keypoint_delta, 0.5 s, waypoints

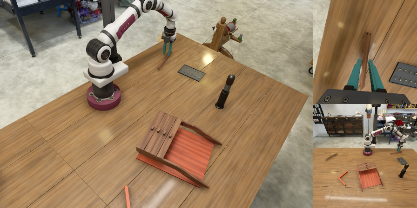R 133 785 1210, 0 100 0, 93 0 -38, 22. Camera 829, 6 72 69, 100 -8 0

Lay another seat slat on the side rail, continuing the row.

R500520502
